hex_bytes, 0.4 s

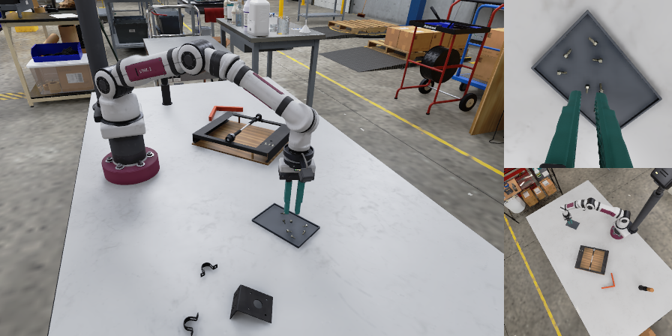R 108 528 676, -1 100 0, -100 -1 -1, 15. Camera 575, 1 52 86, 100 -1 0

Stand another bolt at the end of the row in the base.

8127F98038137F6808CF2
